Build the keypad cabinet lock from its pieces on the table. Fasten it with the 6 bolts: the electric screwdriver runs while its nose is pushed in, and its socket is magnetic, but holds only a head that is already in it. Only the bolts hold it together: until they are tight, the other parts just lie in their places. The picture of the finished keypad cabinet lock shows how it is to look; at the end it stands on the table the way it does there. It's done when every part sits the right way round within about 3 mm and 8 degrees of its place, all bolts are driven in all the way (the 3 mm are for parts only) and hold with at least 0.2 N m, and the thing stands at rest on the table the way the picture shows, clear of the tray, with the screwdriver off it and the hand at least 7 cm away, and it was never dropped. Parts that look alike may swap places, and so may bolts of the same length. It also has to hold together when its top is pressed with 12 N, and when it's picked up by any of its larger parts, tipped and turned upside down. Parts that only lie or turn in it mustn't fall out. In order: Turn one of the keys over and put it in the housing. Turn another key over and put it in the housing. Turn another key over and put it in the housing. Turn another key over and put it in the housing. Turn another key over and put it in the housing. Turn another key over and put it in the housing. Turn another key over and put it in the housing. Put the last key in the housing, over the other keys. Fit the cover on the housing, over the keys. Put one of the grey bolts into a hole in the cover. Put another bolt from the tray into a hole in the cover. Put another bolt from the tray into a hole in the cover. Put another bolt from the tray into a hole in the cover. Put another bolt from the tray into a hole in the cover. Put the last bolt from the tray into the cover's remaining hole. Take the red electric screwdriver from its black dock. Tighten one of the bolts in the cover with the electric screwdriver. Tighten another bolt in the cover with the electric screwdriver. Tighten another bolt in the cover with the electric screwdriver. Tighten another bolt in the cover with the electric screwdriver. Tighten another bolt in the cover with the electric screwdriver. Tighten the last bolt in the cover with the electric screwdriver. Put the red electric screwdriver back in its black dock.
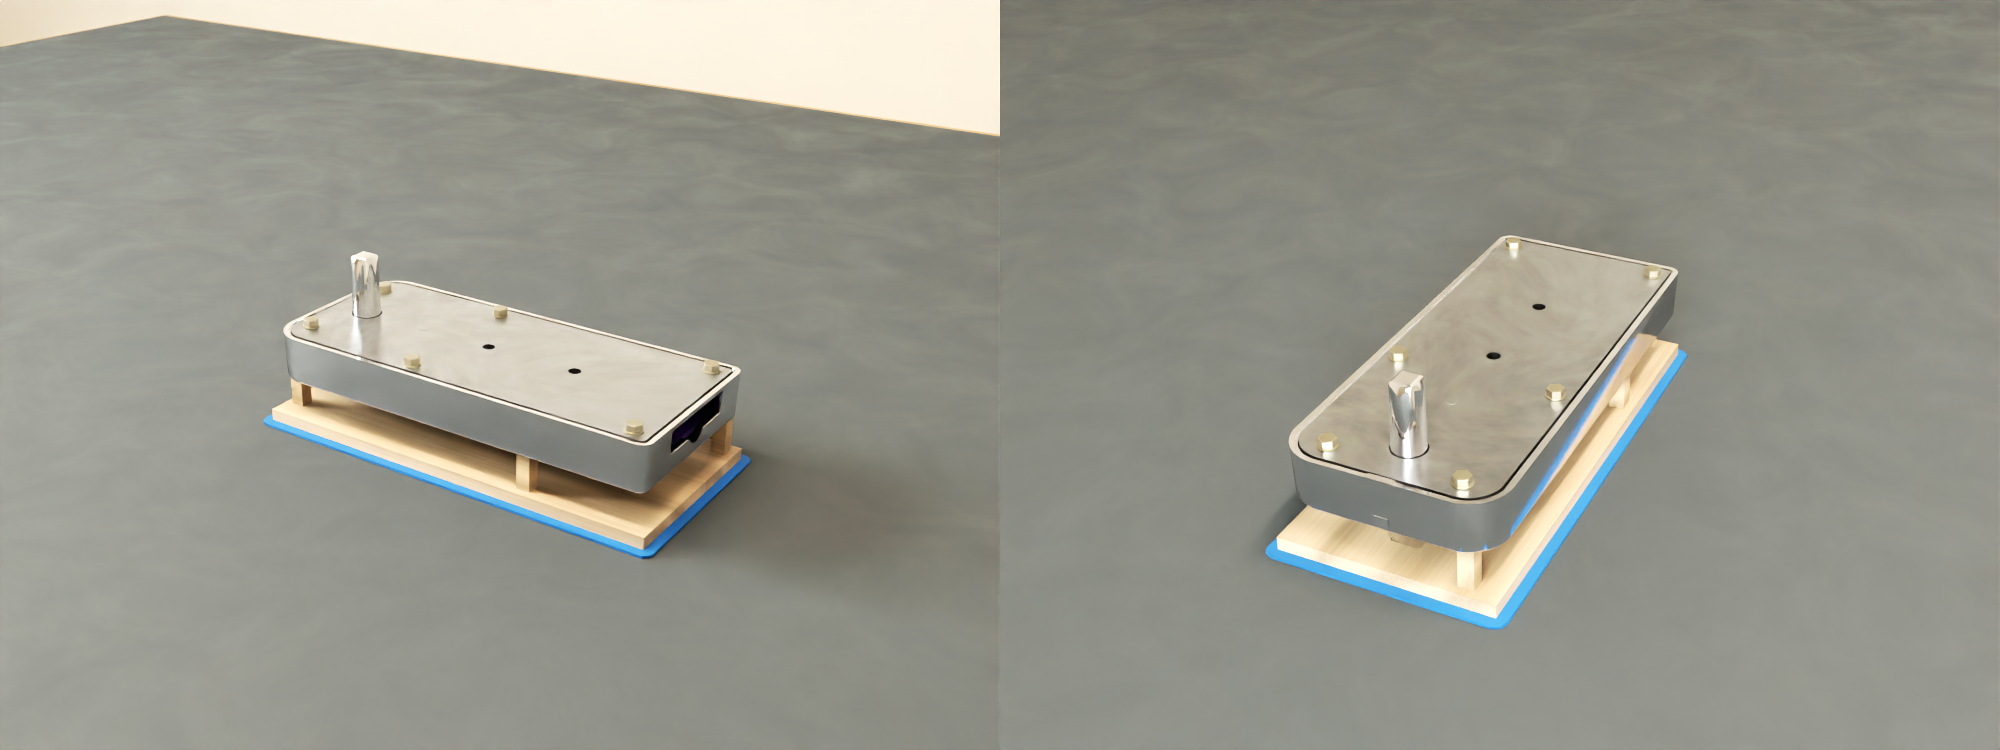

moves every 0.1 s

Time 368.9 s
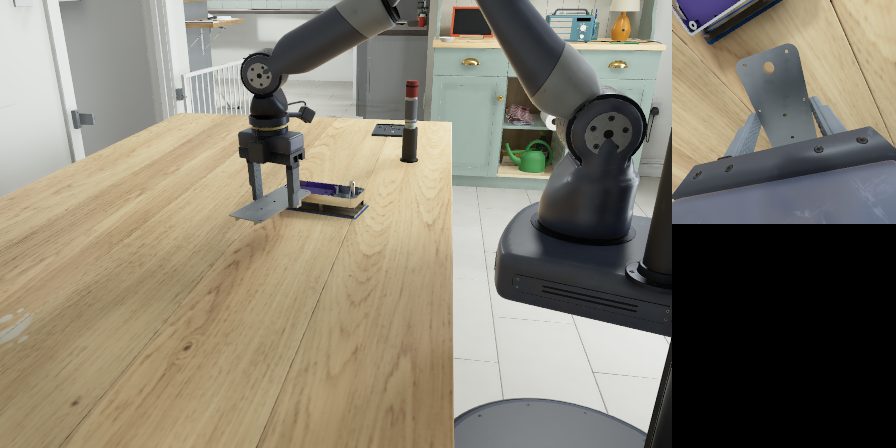C522 R472591499503600503584499447069e539485486

R507494504499518501500
R507494504500518501500
R507494504500518500500
R507495504500518500500
R506495504500518500500
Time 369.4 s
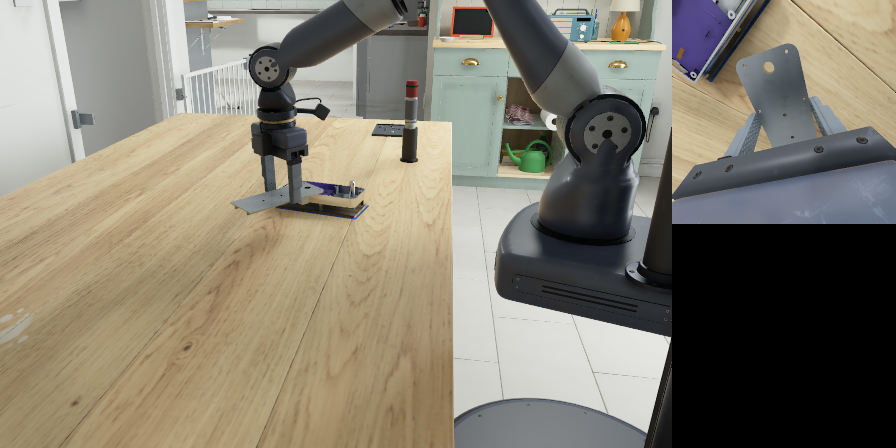C522 R475589501503600501561499421069e542483487

R506494504500518500500
R506494504499518500500
R507495503500518501500
R507496503500518501500
R506496504500518500500
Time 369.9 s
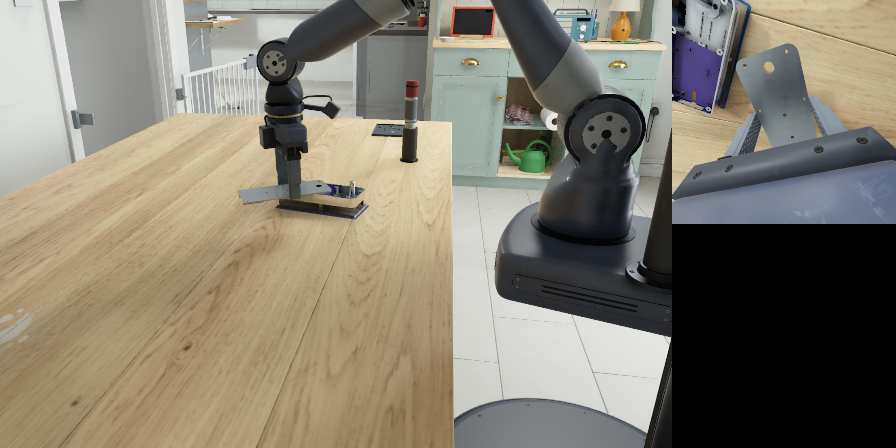C522 R478587503502600500531499405069e545481488

R506496504500518500500
R507496504500518501500
R507496504500517501500
R506496504499518500500
R506497504499518500500
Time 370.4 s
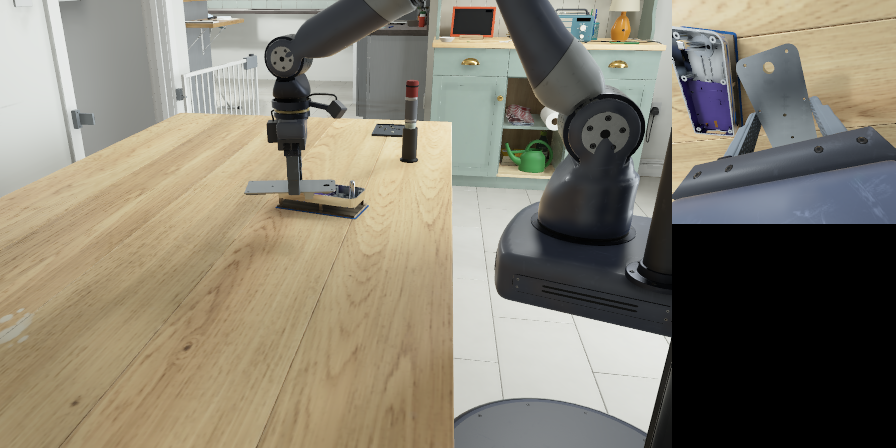C522 R480586505502600499497499400069e547479489

R506496504500518501500
R506496504501517501500
R505496504500517500500
R505498504500515500500
R504498503500511500500
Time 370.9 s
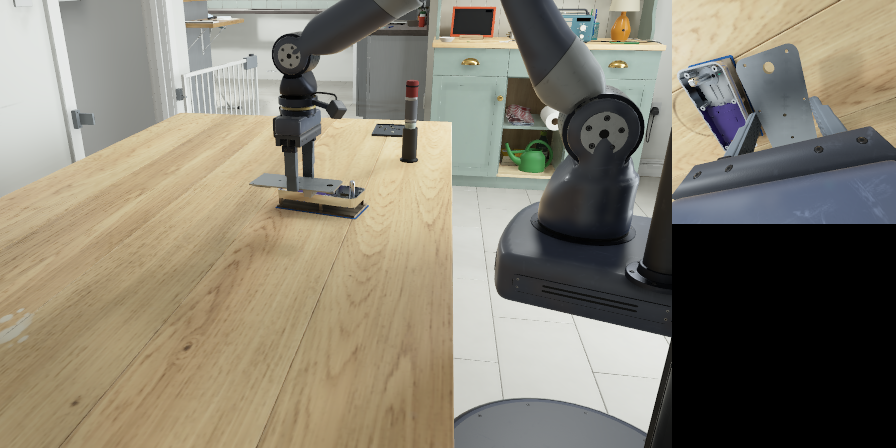C522 R483585508501600499467499405069e549477490

R503498501500507500500
R502498501500504501500
hold
R501498500
hold
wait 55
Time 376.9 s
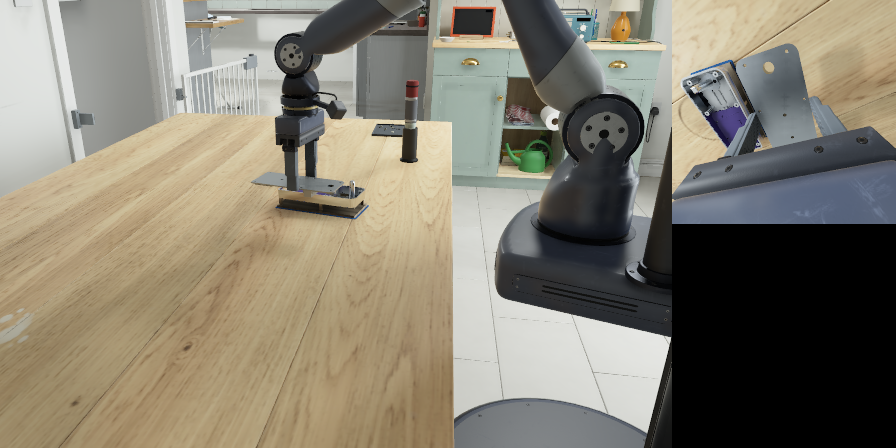C522 R483585508500600499463499407069e550477490

R502498502
R503499506
R506499511
R508499516
R511498523
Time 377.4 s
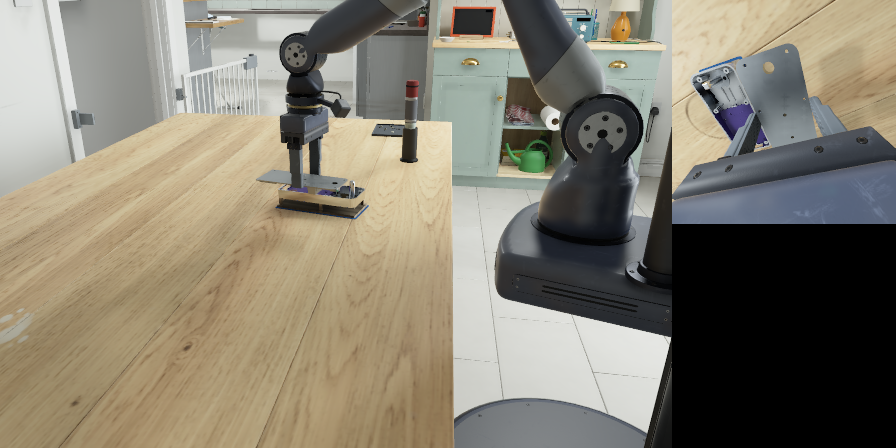C522 R485585513500600499463499407069e551477492

R513498528
R514499530
R514500531
R513499529
R511498524500501500500
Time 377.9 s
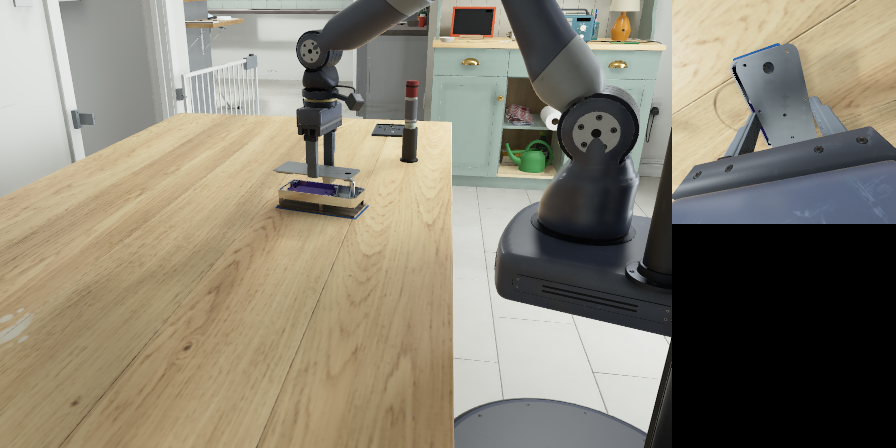C522 R492585529500600499463499407069e553477499

R509501517
R506504512
R504505506
R502505502
R501505500
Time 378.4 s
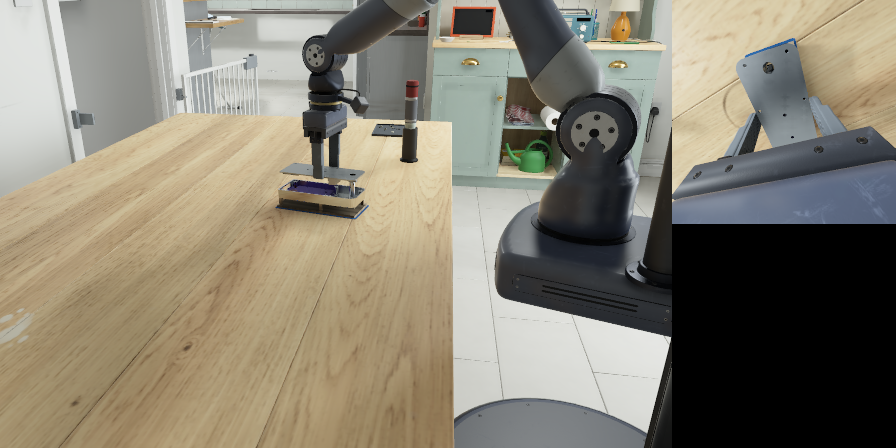C522 R494588534500600499462499408069e553478502

R501504500
R501503500
R501502499
R501502499
hold
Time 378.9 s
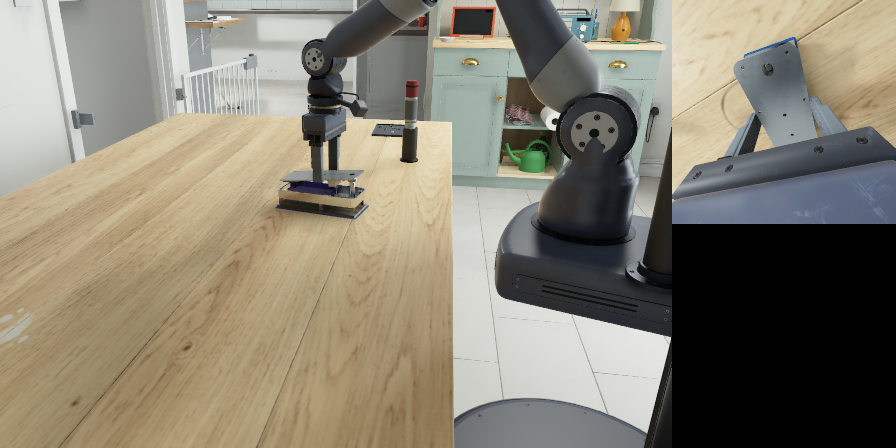C522 R494589534500600499462499407069e552479503

hold
R502500500
hold
hold
R502500499
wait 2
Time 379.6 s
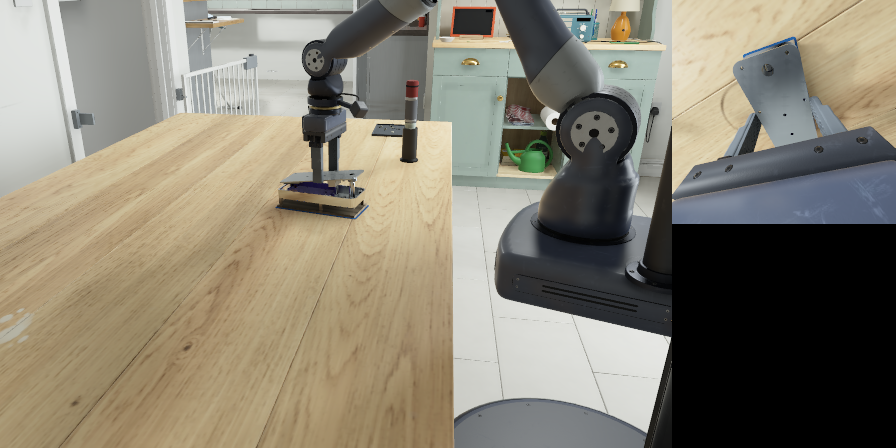C522 R494590534500600499462499407069e552479503

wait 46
R502500499
R502501499
R503502499
R503502499
R503502499
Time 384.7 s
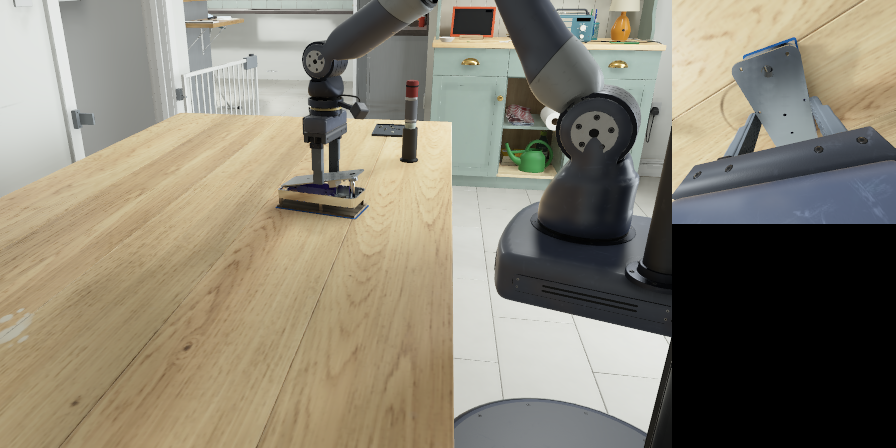C522 R494591534500600499462499407069e552479503

R501502499
R501502499
R501502499
R501503500
R501505500
R501499500500500500500
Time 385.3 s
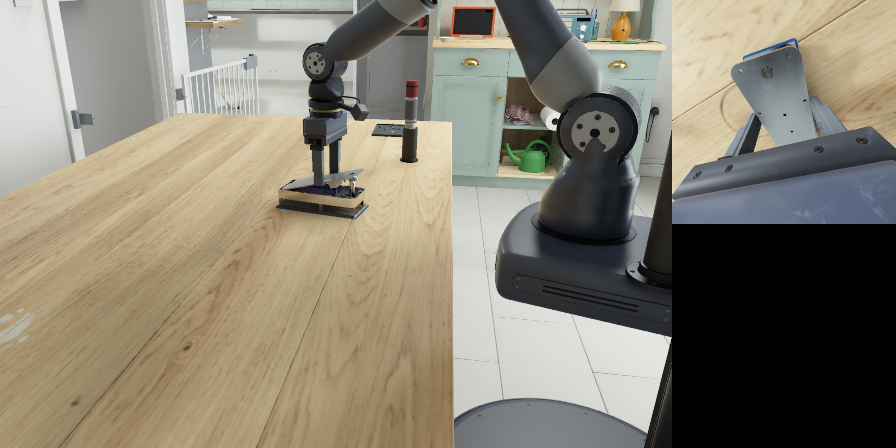C522 R494591533500600499462499407069e552479503

hold
hold
hold
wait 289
R500499500499500499500
hold
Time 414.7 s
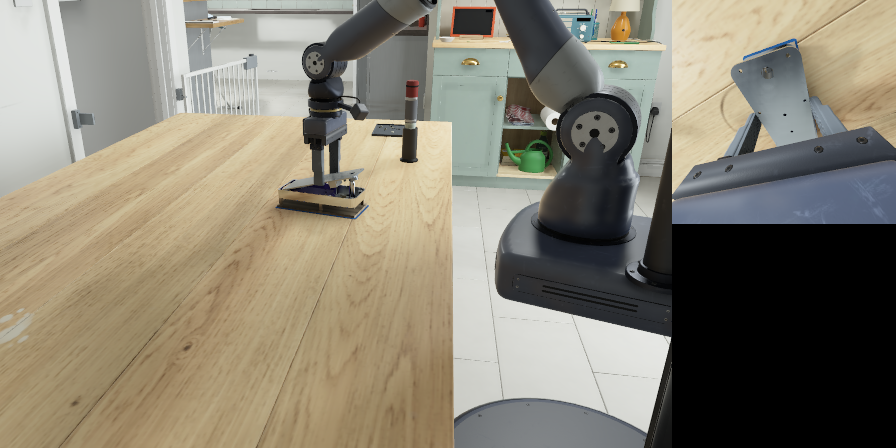C522 R494591533501600499462499408069e552479503

R501499500498500497500
R501499500498500495500
R501500500497500494500
R501499500497500494500
R501499500497500494500
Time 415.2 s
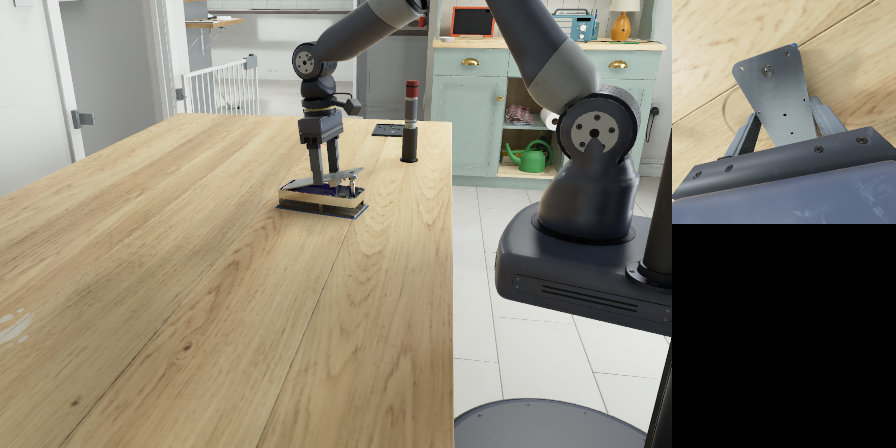C522 R494591534510599495462499408069e549482504

R501499499497500494500
R501500499497500494500
R501500500497500494500
R501499500497499494500
R501499500497499494500
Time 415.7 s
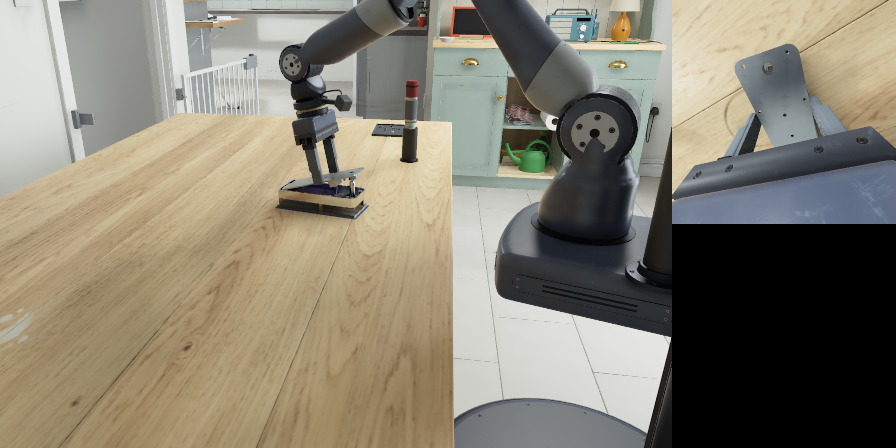C522 R494591533521597490462499407069e545486506

R501499500498500494500
R501499500498500495500
R501499500498500496500
R501499500498500497500
hold
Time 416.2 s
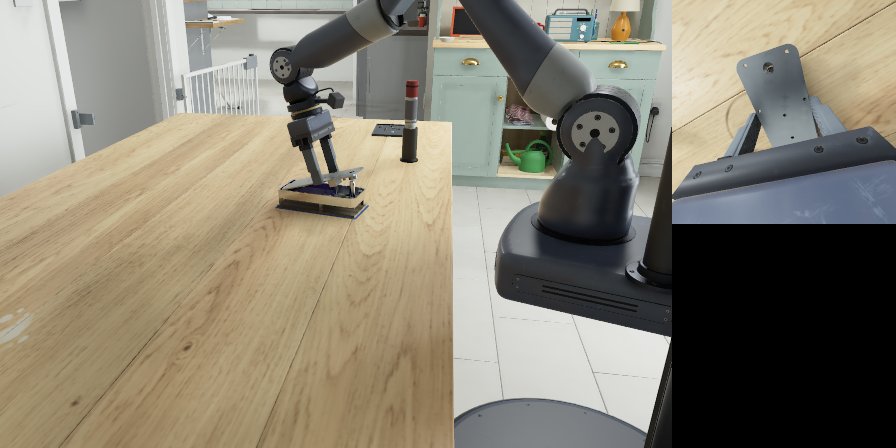C522 R494591533528595487462499408069e542490508

hold
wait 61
R501498500500500501500
R500497500501500503500
R500495500502500505500
R501494500503500506500
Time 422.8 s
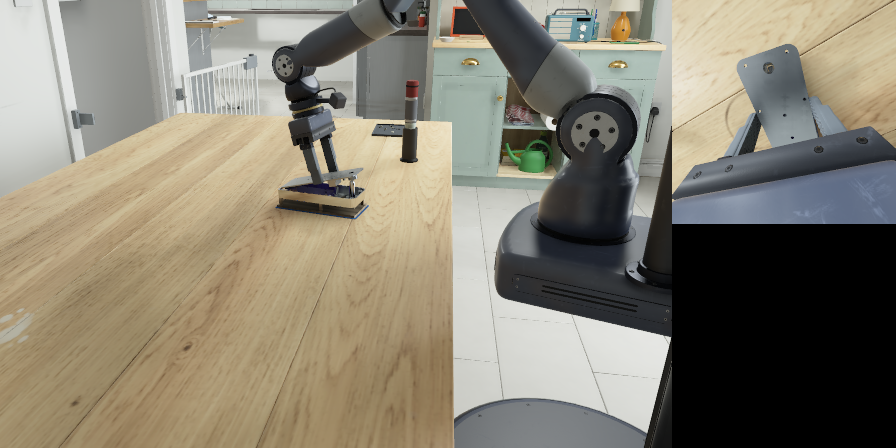C522 R494590533525596489462499408069e543488507

R501493500504500507500
R500493500504500508500
R500493500503500509500
R501494500503500508500
R501494500503500507500
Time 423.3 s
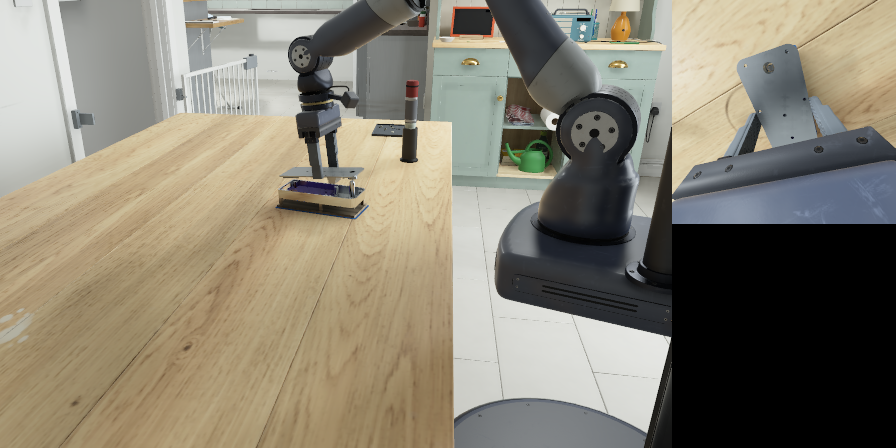C522 R494587534510599495462499408069e550481504

R501494500503499507500
R501495500502500505500
R501497500502500503500
hold
R501499499
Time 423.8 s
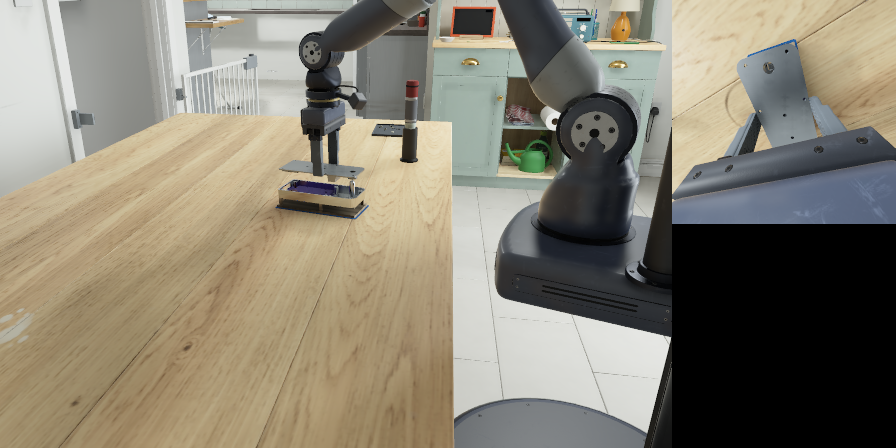C522 R494586534502600499463500407069e553478502

R501500500
R501501500
hold
hold
R501499500
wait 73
R500499500
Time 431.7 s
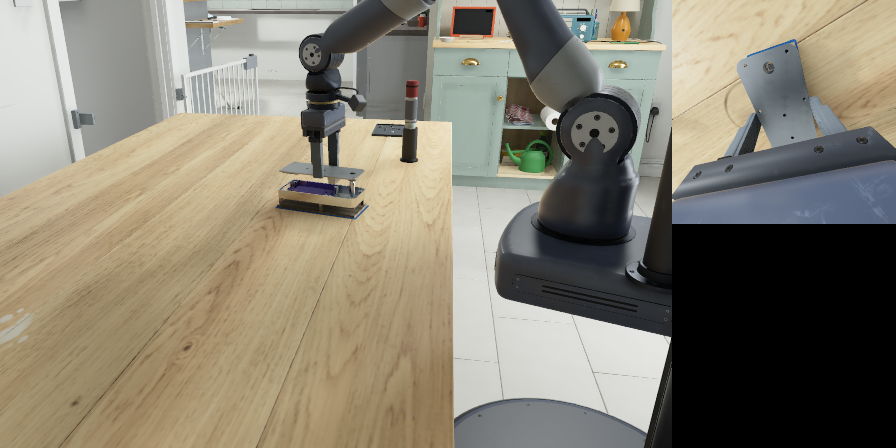C522 R494587534503600499463500407069e553478502

hold
hold
hold
hold
hold
hold
hold
hold
hold
hold
hold
hold
hold
hold
hold
hold
hold
R501499500
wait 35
R501499501
R501500501
R501501500
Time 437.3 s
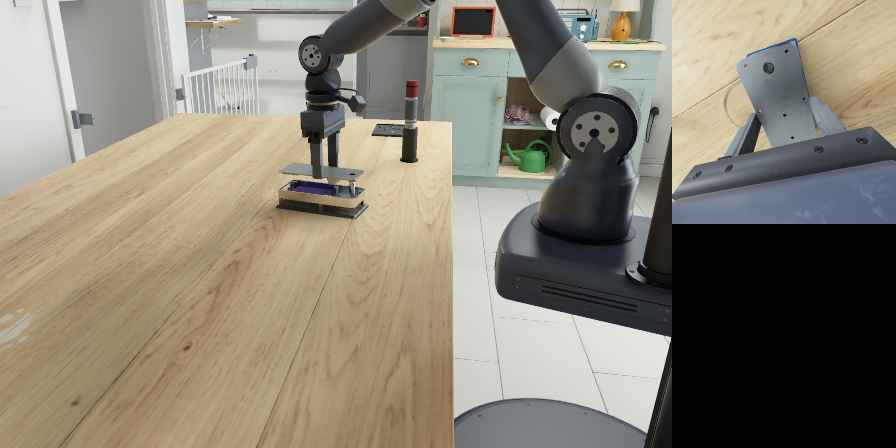C522 R494588534503600499463500407069e552479502

hold
R501501500
hold
R501501500
hold
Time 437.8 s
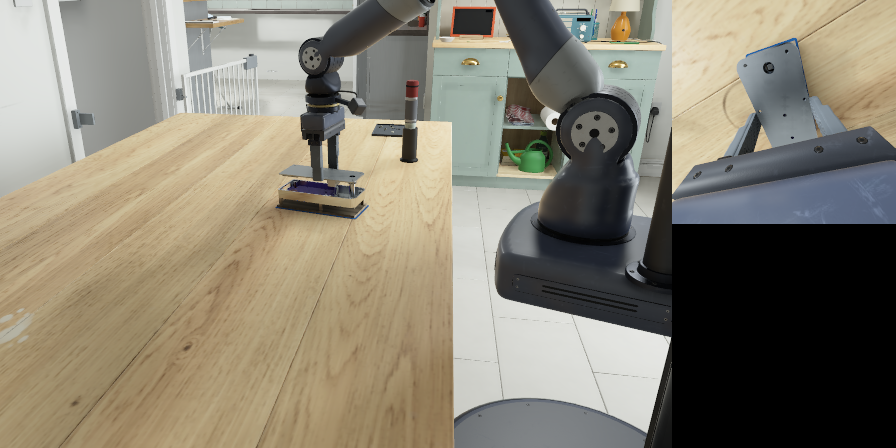C522 R494589534502600499463500407069e552479503

R501501500
hold
R501500500
R501500500
R501501500
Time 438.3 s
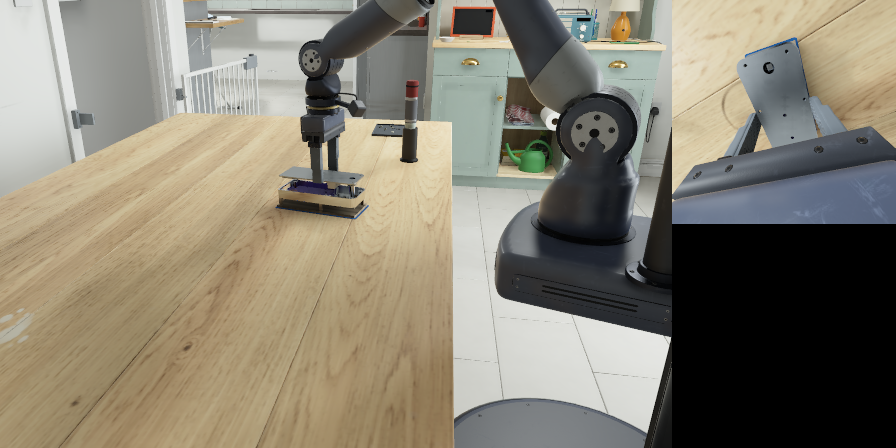C522 R494590534503600499463500407069e551479503

R501501500
R501500500
R501500500
R501502500
R501503500
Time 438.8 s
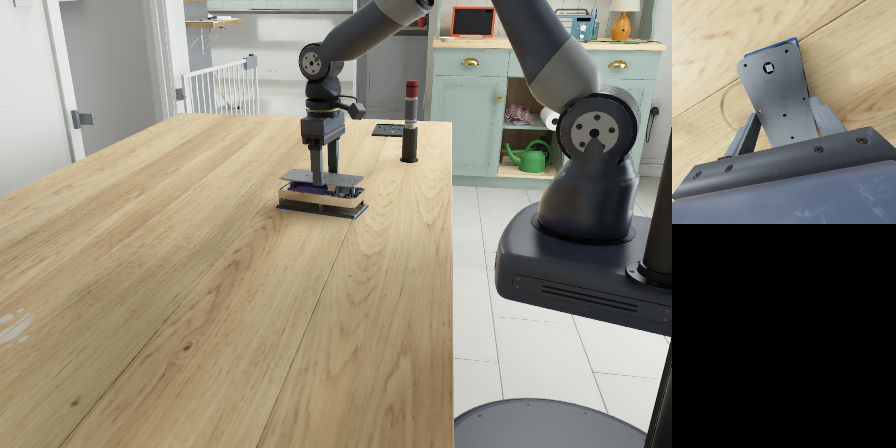C522 R494591534503600499463500407069e551480503

R501503500
R501503500
R501503500
R501502500
R501502500
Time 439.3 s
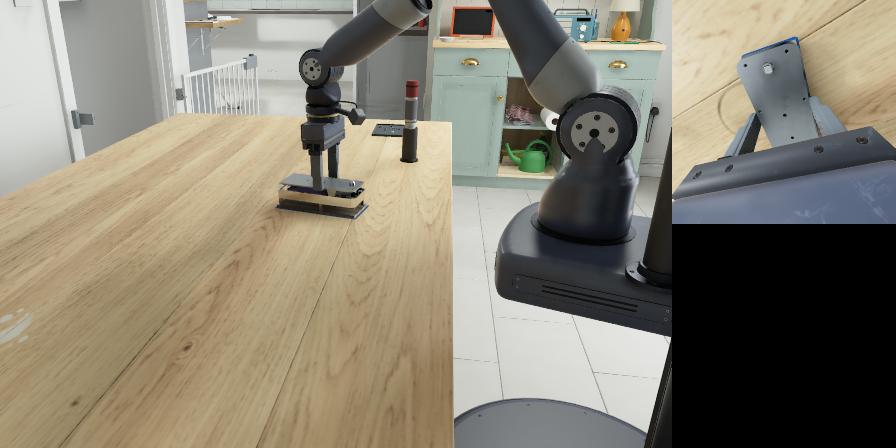C522 R494594534503600499463500407069e550481504

R501503500
R501504500
R501503500
R501501500
hold
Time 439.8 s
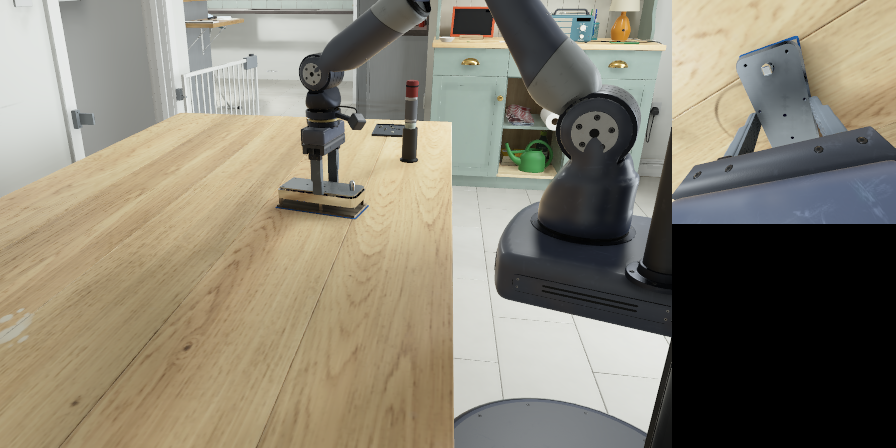C522 R494596534503600499463500407069e549482504

R501500500
hold
R501500500
hold
hold
R501501500
hold
R501498500
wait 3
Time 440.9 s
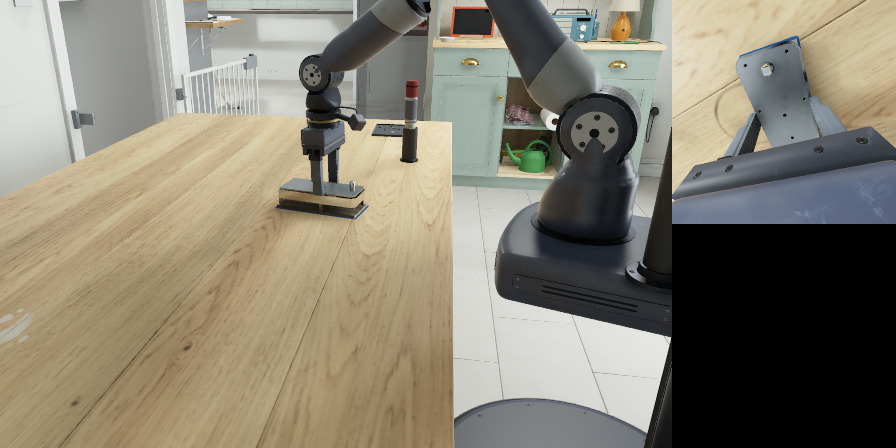C522 R494596534503600499463500407069e549482504

hold
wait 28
R501499500500500500514
R501500500500500500505
R501500500
hold
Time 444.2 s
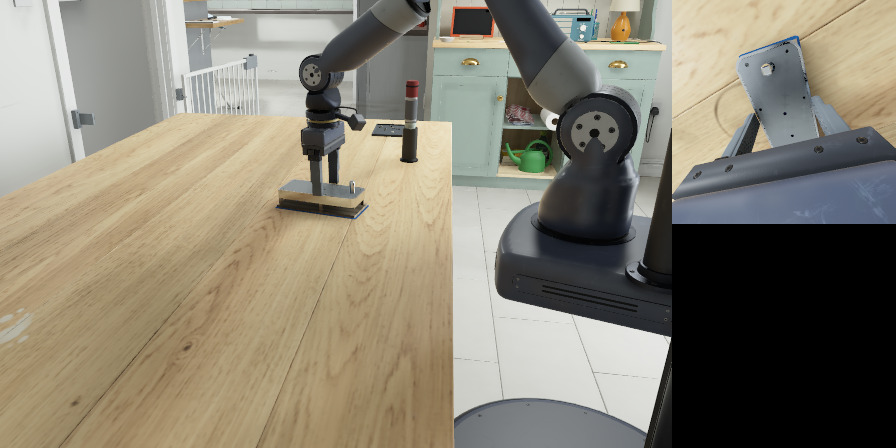C522 R494596534503600499463500407074e549482504

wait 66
R501498500
R501497500
R501494500
R501490500
R500487500
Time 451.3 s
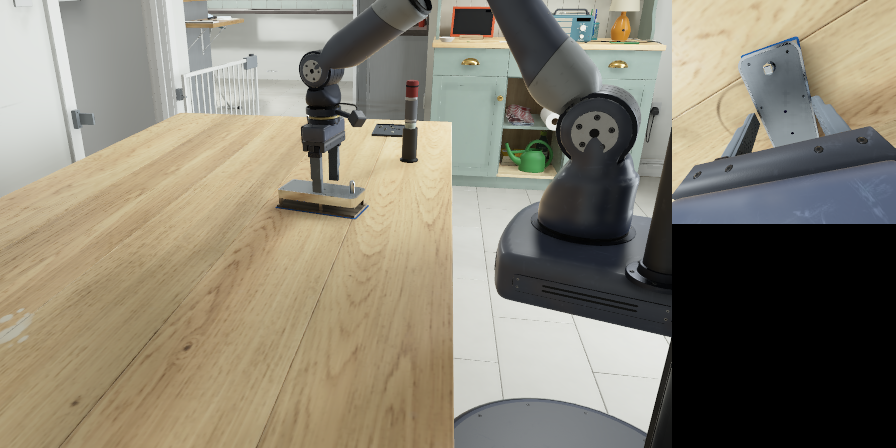C522 R494594534503600499463500407074e550481504

R500487500
R501489500
R501491500
R501494500
hold
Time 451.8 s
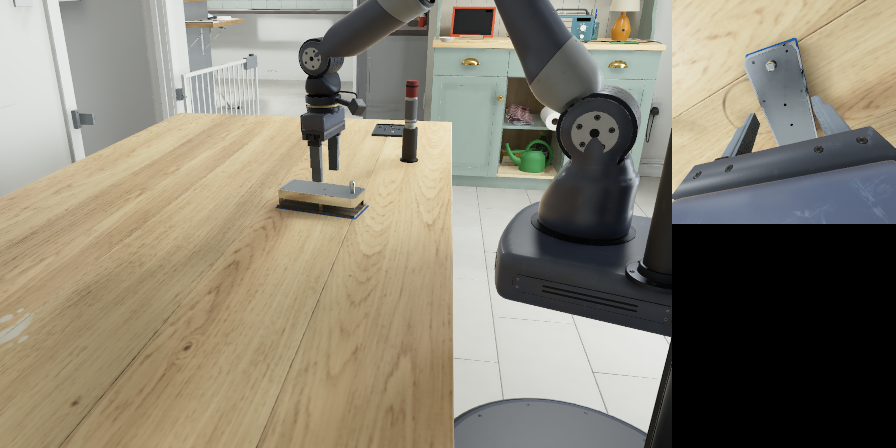C522 R494589534503600499463500407074e552479503

hold
hold
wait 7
B501498500
B502492500
B505483500
